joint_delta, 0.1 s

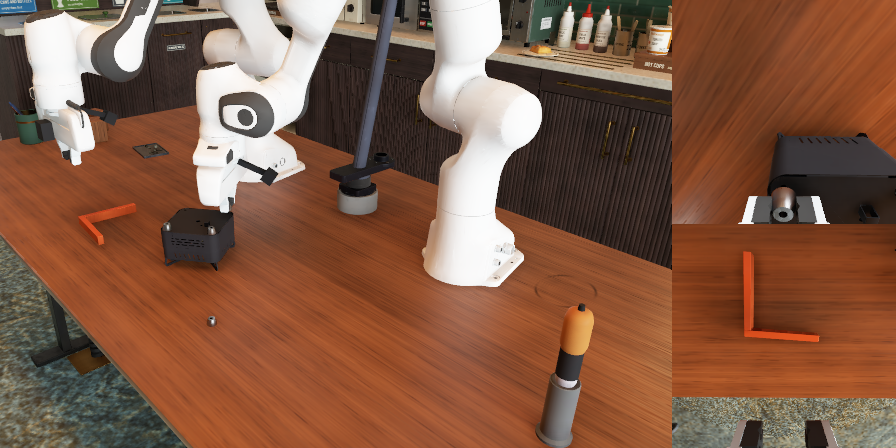R joints 20 7 -11 133 2 39 7, 572 -278 949, 0 0 -100, -1 100 0, 28. L joints 11 17 37 140 -21 27 14, 362 -19 867, -1 -1 -100, 78 62 -2, 16. Camera 975 980 1368, -61 -66 -43, -74 67 1

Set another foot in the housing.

R500500500500499500501500 L500509496502497484504495
